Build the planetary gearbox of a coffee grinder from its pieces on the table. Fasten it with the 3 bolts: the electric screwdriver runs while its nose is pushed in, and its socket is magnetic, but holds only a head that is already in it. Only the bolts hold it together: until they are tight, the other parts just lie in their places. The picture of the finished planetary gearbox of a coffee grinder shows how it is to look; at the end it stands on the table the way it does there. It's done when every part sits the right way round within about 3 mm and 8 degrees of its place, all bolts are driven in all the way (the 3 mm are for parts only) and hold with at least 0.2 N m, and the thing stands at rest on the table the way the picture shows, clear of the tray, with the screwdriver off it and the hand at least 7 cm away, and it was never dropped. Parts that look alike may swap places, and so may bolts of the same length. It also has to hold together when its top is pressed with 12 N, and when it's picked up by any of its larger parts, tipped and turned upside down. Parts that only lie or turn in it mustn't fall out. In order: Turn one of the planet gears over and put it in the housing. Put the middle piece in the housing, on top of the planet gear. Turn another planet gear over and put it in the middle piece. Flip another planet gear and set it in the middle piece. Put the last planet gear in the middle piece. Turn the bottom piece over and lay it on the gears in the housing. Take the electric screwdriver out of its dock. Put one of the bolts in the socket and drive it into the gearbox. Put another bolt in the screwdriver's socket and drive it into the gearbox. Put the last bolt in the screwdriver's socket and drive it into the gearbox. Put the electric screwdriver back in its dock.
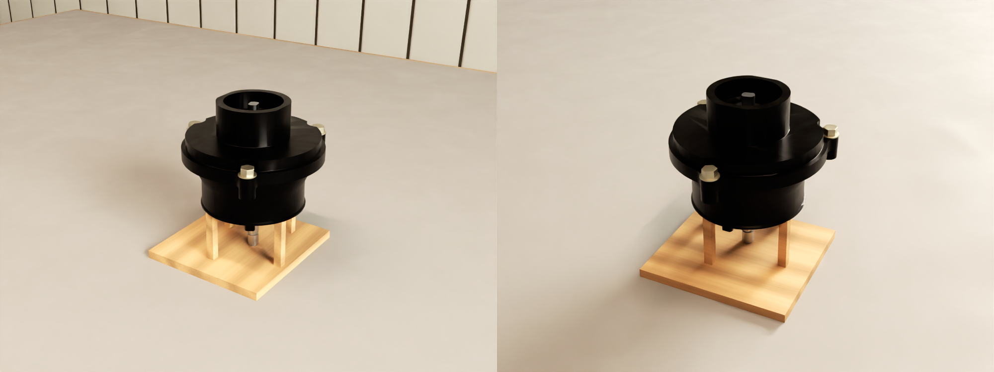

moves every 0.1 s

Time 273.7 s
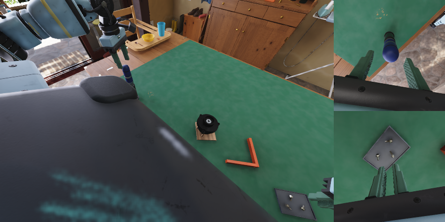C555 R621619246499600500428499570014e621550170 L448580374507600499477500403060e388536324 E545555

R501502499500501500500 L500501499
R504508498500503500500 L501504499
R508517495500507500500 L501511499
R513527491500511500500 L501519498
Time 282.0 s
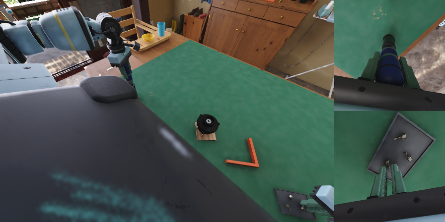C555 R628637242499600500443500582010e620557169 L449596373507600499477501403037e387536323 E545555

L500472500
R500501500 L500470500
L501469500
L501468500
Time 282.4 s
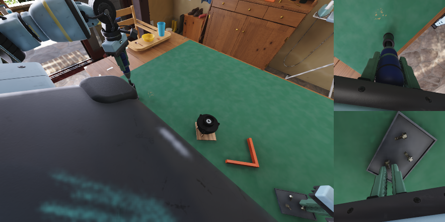C555 R628638242500600500443500582010e620557169 L449583373507600499477501403037e387535323 E545555

L500470500
L500473501
L500480500
L500488500
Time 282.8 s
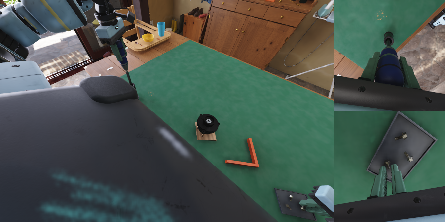C555 R628638242500600500443500582010e620557169 L449572373507600499477501403037e388535325 E545555

L500494500
hold
hold
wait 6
R500501499
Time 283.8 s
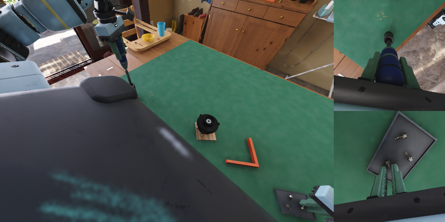C555 R628638242500600500443500582010e620557169 L449571373507600499477501403037e389535325 E545555

R500503499
R500504500
R500504500
R500503500
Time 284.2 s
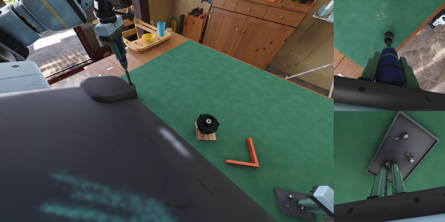C555 R628639242500600500443500582010e620558169 L449571373507600499477501403037e389535325 E545555

R499503500
R500500500
hold
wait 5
R500500500500500500490
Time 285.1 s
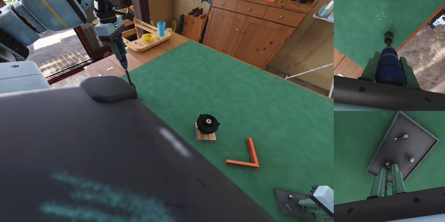C555 R628639242500600500443500582010e620558169 L449571373507600499477501403037e389535325 E545555

hold
hold
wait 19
R500499499 L501499499
R500496499 L506499496499502499500
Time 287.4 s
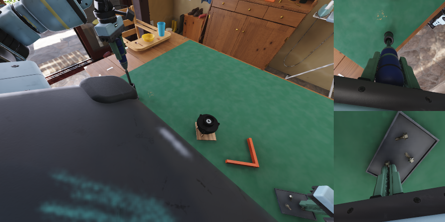C555 R628639242500600500443500582004e620557169 L450571373507600499477501403037e389535325 E545555

R499492500500500501500 L512499493498506498500
R498486503500502501500 L521500489498510497500
R494482506501504501500 L530500484497513495500
R487480512502509503500 L538500479495516493500
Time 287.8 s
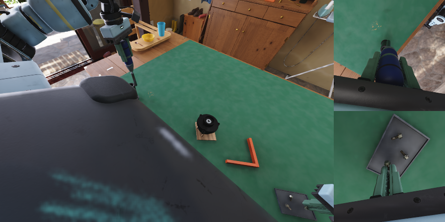C555 R627633243498600501446498584004e620556169 L458571368511599494463499407037e392536328 E545555

R480481519503514505500 L543500475495519492500
R473484526505518507500 L544500476495520491500
R468486531506521509500 L544500476495519490500
R465487534505523510500 L544500475496519490500
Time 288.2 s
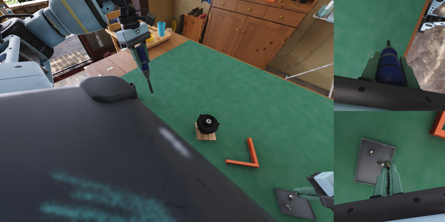C555 R615626254489599509470488595004e620556173 L478572357521596482438499422037e400540334 E545555

R465487535504524511500e501503519 L544500475497519489500
R465487534504524511500 L544501475497519489500e522507513
R465486534503523512500 L543501475497518488500
R465485534503523513500 L543500475498518487500
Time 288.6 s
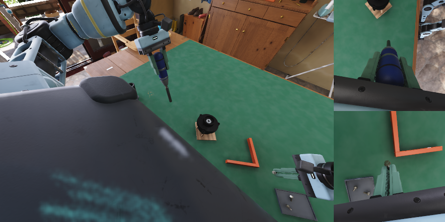C555 R599619268478596519508482598004e620557181 L497572347530591471419509443037e410543340 E545555

R465487533502523513500 L543501475498518487500
R465487533501523513500 L543500475499517487500
R466487534501522514500 L543500476499516486500
R465487533500521515500e495505523 L543500476499516485500
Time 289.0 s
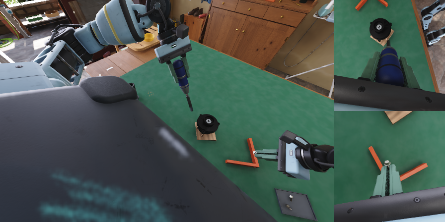C555 R584614283467590530544487589004e618561191 L517573336539583460410526466037e423549345 E545555

R465488532500520515500 L542500477500516485500
R469493529500517512500 L540500478501515485500
R475499524499513510500 L537502479500513487500
R481504518500508507500 L532505480500510490500
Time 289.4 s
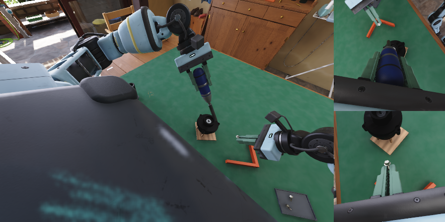C555 R570611296459583538567499574004e615564201 L535573326545574451412545487037e436555347 E545555

R488508512500504503500 L525507483500506492500
R492507506500502501500 L516508488500503495500
R496505503 L509509492
R498503501 L505507495
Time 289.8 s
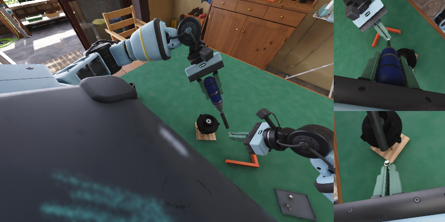C555 R566613299458582539570501572004e613567204 L543578321548571448415551492037e443560347 E545555

L503503497
R500500500
hold
hold
hold
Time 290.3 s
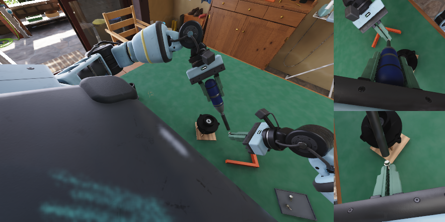C555 R566614299458582539570501572004e613567204 L544579320548571448415551492037e443560347 E545555

hold
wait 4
R499499501
R498498502
R498497503
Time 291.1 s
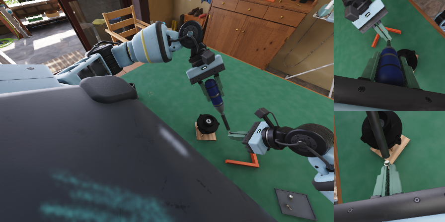C555 R566613300458582539570501572004e613567205 L544579320548571448415551492037e443560347 E545555

R498496503
R498495502
R498495502
R498496502
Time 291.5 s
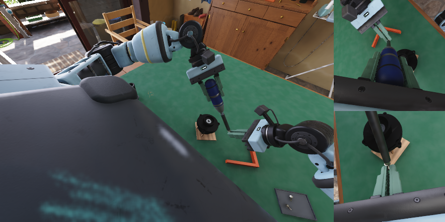C555 R565611301458582539570501572004e613566206 L544579320548571448415551492037e443560347 E545555

R498496503
R500499500
hold
hold
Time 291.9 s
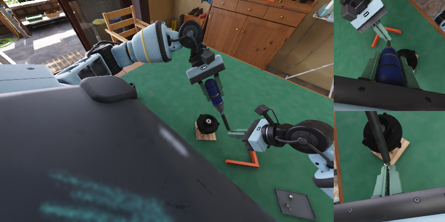C555 R565611301458582539570501572004e613566206 L544578320548571448415551492037e443560347 E545555

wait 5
R499500501
R499501501
R498501502
R498499502
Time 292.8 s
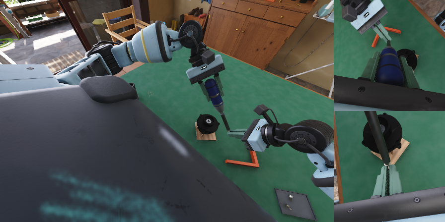C555 R565612301458582539570501572004e612566207 L544578320548571448415551492037e443560347 E545555

R497496503
R496495503
R496495503
R497496503
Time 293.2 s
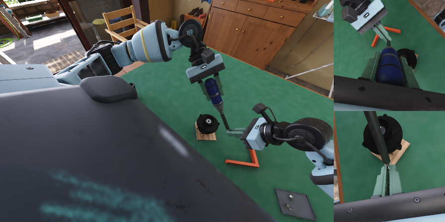C555 R564611302459583538570501572004e612565208 L543578320547572448414551492037e443560347 E545555

hold
hold
R498497501
hold
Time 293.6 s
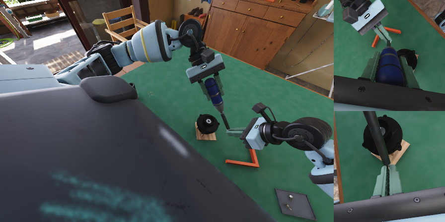C555 R564611302459583538570501572004e612565208 L543578320548571448415551492037e443560347 E545555

R498496501
R499496501
hold
hold
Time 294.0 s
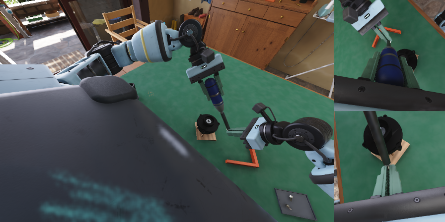C555 R564611302459583539570501572004e612565208 L543578320548571448415552492037e443560347 E545555

hold
hold
hold
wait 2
R500498499
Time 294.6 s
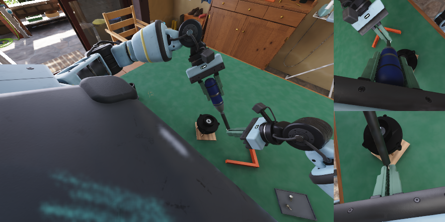C555 R564611302459583538570501572004e612565208 L543578320548571448415552492037e443560347 E545555

R501498498
R499496500
R497493503
hold
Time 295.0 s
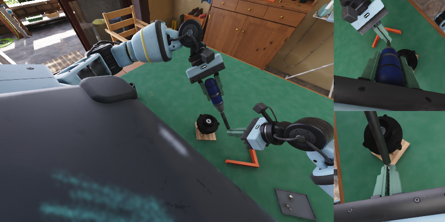C555 R564610302459583538570501572004e612565208 L543578320548571448415552492037e443560347 E545555

R498495503
hold
R498496501
hold
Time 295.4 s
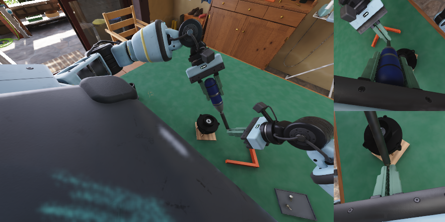C555 R564610302459583538570501572004e612565208 L543578320547572448414551492037e443560347 E545555

hold
hold
R499496501
hold
R498497502
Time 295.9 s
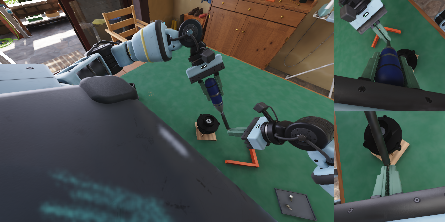C555 R564610302459583538570501572004e612565208 L543578320548571448415551492037e443560347 E545555

hold
hold
R498497501
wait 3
R498498501
R499501500
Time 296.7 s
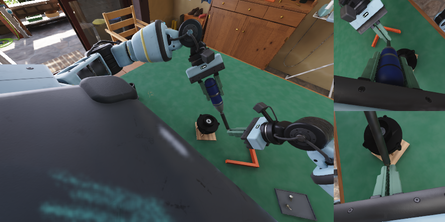C555 R564610302459583539570501572004e612565208 L543578320547572449414551492037e443560347 E545555

R499501500
R497497502
R496495503
hold
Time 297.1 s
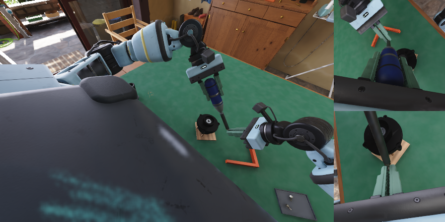C555 R564610302459583538570501572004e612565208 L543578320547572449414551492037e443560347 E545555

R497497503
R497497502
R497497501
R497496500
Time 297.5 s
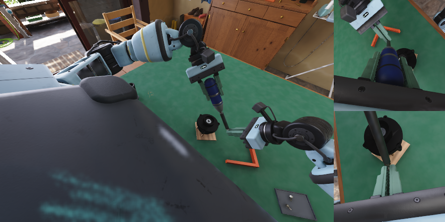C555 R564610302459583538570501572004e612565208 L543578320547572449414550492037e443560347 E545555

R498496501
hold
R498497502
R497498502
hold
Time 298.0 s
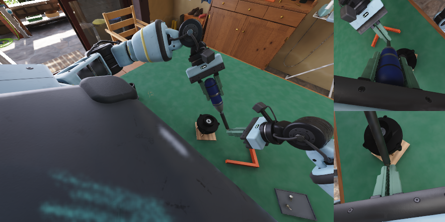C555 R564610302459583538570501572004e612565208 L543578320547572449414551492037e443560347 E545555

hold
hold
R498497501
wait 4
R498498501
R498501500
R498502500
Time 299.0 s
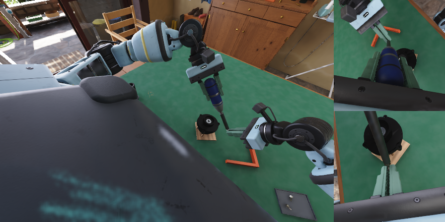C555 R564611302459583539570501572004e612566208 L543578320547572449414550492037e443560347 E545555

R497498502
R496495503
R496496503
hold
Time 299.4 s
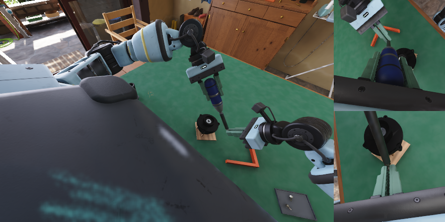C555 R563611302459583538570501572004e612566208 L543578320546572449414550493037e443560347 E545555

hold
R497497501
R498497501
hold
R498497503
R497498503 L502500498
hold
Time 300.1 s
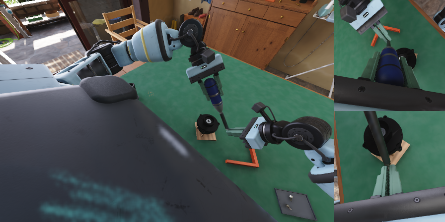C555 R563611303459583538570501572004e612566209 L543578321547572449414550493037e443560347 E545555

R496498501
R497497500
R498497500
hold
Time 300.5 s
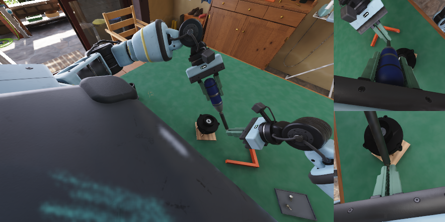C555 R563611302459583539570501572004e612566208 L543578320546572449414550493037e443560347 E545555

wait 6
R498498502
R499501501
R498503501
R497499503
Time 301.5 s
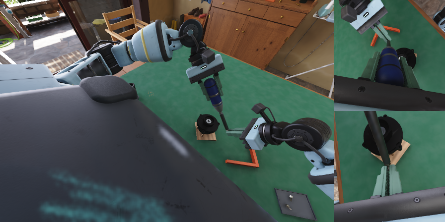C555 R564612302459582539570501572004e612566208 L543579320546573449414550493037e443560347 E545555

R495496504501500501500
R495496503
R495497502
R496497501
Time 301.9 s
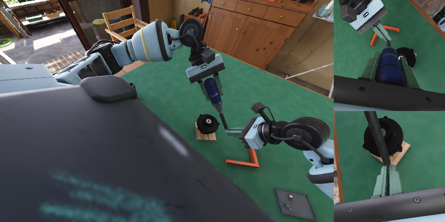C555 R563611303459582539570501571004e612566209 L543578321546573449413550493037e443559347 E545555

R497497501
R499497502
R499498503
R497498503
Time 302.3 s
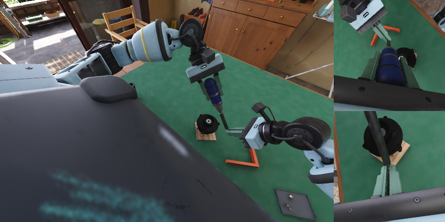C555 R563611303459582539570501572004e612566209 L543578321546573450414550493037e443559347 E545555

R496499503
R495498502
R496497500
hold
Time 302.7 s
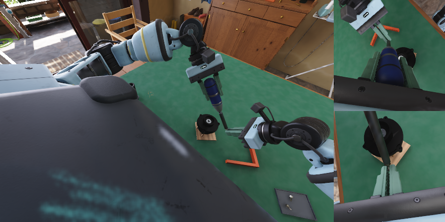C555 R563611303459582539570501571004e612566209 L543578321546573449413549493037e444559347 E545555

R498497502
R498498504
hold
hold
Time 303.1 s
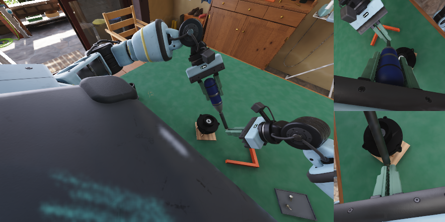C555 R563611303459582539570501572004e612566209 L543578321546573450414550493037e443559347 E545555

R496498502
hold
hold
hold
R497497501
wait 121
R497497501
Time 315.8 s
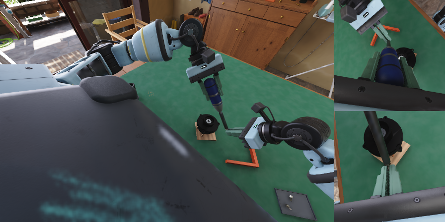C555 R563611303459582539570501572004e612566209 L543578321546573449413550493037e443559347 E545555

R498496501
R498496501
R498496501
R498496500
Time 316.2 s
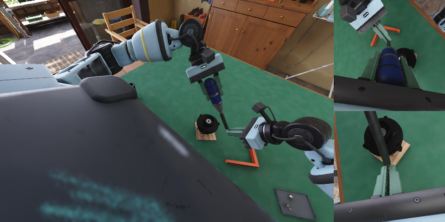C555 R563611302459582539570501572004e612566208 L543578320546572449414550493037e443560347 E545555

R498495500
hold
R498496501
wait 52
R497495502
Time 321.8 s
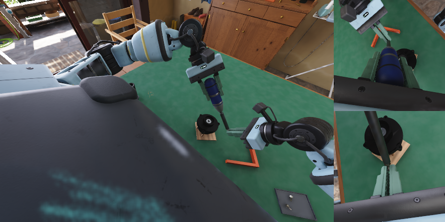C555 R564610302459582539570501571004e612566208 L543578320547572448414551492037e443560347 E545555

hold
R497495502
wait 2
R496496502
hold
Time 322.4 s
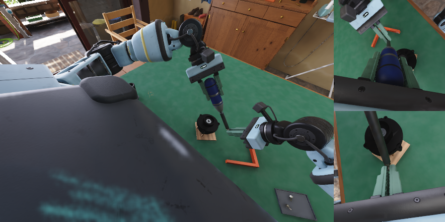C555 R563610302459583539570501571004e612565208 L543578320547572448414551492037e443560347 E545555

R497496502
hold
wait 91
R498496501
R498498500
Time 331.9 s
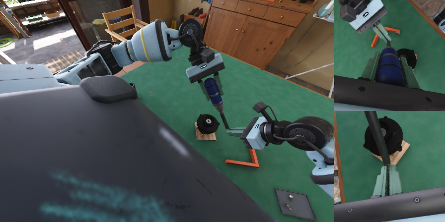C555 R564610302459583539570501571004e612565208 L543578320547572448414551492037e443560347 E545555

R499499500
R499499500
R499498500
R498497501
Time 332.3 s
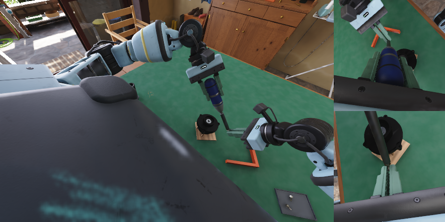C555 R564611302459582539570501572004e612566207 L543578320547571448414551492037e443560347 E545555

R497496502
hold
R497495502
R496495502
